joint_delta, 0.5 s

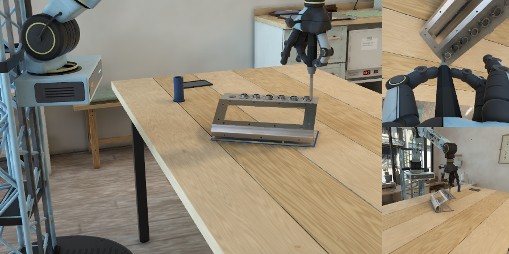R joints 15 43 23 79 -13 62 -107, 838 0 225, -1 6 -100, -42 90 6, 21, tips 0 -26 158, 30 95 177, 0 19 160, -30 95 176. Torso joints 464. Camera 408 -1680 579, 3 95 -31, 100 -4 -3

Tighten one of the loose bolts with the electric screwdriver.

R500502499501499497500485t500512494i500500500m500480489r500500500
